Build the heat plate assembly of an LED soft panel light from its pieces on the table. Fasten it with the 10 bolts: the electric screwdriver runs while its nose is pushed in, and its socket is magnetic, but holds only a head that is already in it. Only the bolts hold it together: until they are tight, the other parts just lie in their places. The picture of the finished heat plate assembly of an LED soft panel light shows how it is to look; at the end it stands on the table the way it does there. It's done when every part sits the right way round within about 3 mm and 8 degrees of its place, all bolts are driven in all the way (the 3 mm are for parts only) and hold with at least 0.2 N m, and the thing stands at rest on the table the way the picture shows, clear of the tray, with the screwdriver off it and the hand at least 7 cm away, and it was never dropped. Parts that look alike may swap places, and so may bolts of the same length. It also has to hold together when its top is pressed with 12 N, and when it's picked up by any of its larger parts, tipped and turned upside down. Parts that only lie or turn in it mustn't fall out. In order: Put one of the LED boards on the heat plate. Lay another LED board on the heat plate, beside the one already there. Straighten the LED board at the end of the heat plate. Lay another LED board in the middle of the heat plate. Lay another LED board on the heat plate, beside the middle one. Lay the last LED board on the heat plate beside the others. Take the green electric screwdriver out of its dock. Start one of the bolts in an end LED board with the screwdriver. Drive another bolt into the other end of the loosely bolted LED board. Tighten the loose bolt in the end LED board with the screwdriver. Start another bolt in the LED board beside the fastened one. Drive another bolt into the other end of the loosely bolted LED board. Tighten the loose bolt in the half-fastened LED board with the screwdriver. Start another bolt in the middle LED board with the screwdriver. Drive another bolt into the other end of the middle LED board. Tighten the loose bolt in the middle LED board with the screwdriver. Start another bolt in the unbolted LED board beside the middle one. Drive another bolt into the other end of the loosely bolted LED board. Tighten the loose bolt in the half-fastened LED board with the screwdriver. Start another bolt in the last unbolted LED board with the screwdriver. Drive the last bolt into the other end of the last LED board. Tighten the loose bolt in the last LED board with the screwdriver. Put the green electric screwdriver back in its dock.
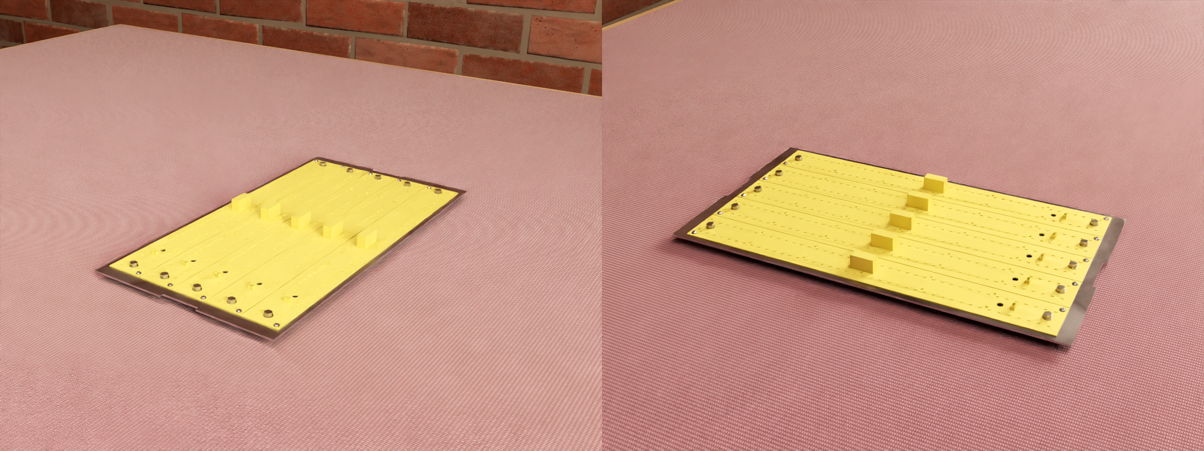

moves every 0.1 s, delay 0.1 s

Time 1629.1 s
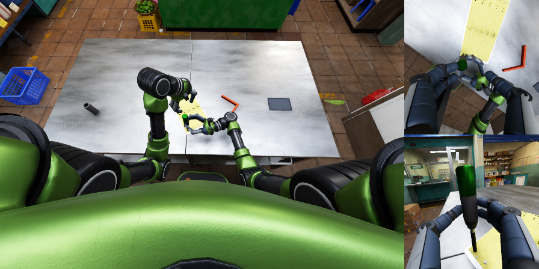C569 R481675332403493522522501598023t500476645i512516646m488517646e553654255 L480641336502600509579493561049t500534646i512468646m488467647e451653267

L496536493495495501500
L499530496
L500524498
L500516498
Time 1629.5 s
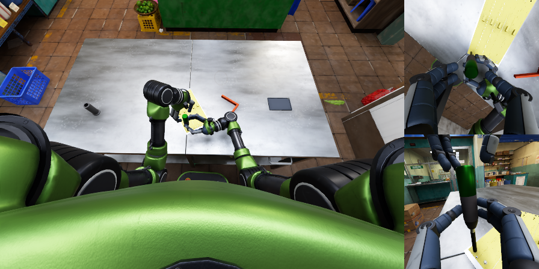C569 R481675332403493522522501598023t500476645i512516646m488517646e554654256 L478655332500600500574500567049t500534646i512468646m488467647e448655257

L500508499
hold
hold
Lt500497499i500501500m500502499
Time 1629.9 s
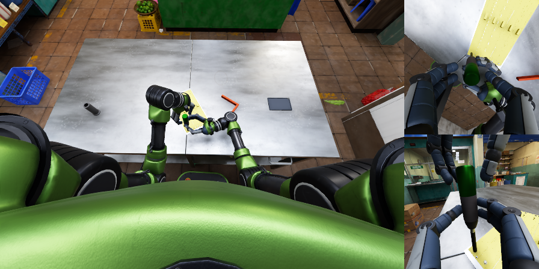C569 R481675332403493522522501598023t500476645i512516646m488517646e554654256 L478659332500600500574500567049t500534646i512468646m488467647e447655254

Lt500488497i500508499m500509498
Lt500479494i500516497m500516496
Lt500476492i500519495m500519495
Lt500481493i500517495m500516496
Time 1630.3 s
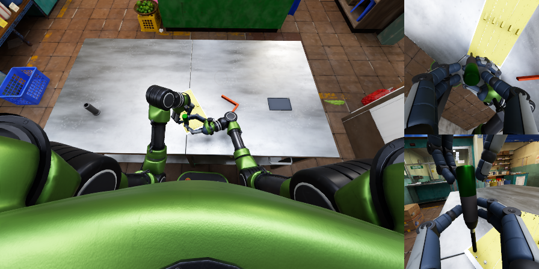C569 R481675332403493522522501598023t500476645i512516646m488517646e553654256 L478659332500600501574500567030t500523643i512475645m488476645e447655254

Lt500478490i500516495m500520494
Li500514495
Lt500475489i500517495m500523492
Lm500524492
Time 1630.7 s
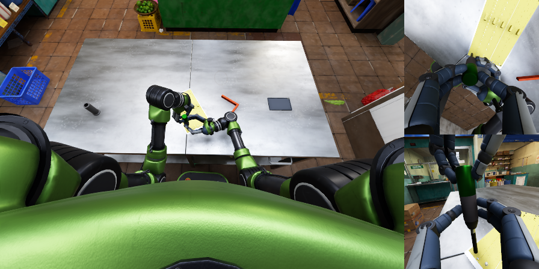C569 R481675332403493522522501598023t500476645i512516646m488517646e554654256 L478659332500600500574500567019t500518642i512484643m488480644e447655254

Li500517494m500524491
Lt500475488
hold
hold
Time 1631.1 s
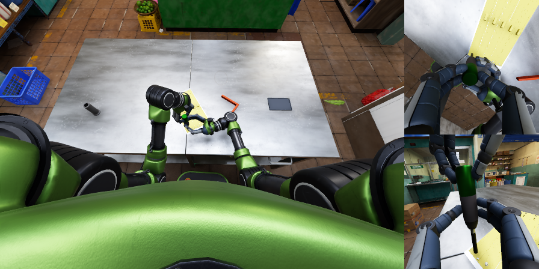C569 R481675332403493522522501598023t500476645i512516646m488517646e553655256 L478659332500600500574500567019t500518642i512484644m488480645e447655254

Rt500519493i500485494m500485494
Rt500509498i500493498m500493498
Rt500499500i500501500m500501500
Rt500498500i500502500m500502500
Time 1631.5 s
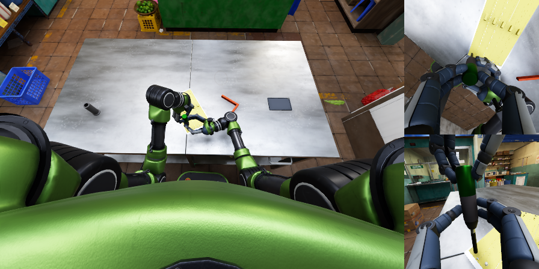C569 R481675332403493522522501598023t500476645i512516646m488517646e553654256 L478659332500600500574500567019t500518642i512484644m488480645e447655254

Rt500498500i500503500m500503500 L501500498500500500500
Rt500497500i500504500m500504500
Rt500493500i500512500m500511500
R500500499t500492500 L500500499
